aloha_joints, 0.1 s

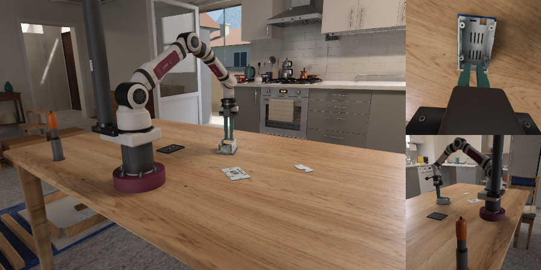R joints 4 51 79 -16 60 139, 482 -33 57, -2 0 -100, -37 93 0, 12. Camera -507 -701 372, 74 62 -25, 63 -77 -3
[0.068, 0.890, 1.372, -0.284, 1.046, 2.420, 0.15]

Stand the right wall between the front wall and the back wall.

[0.068, 0.893, 1.371, -0.288, 1.048, 2.418, 0.06]
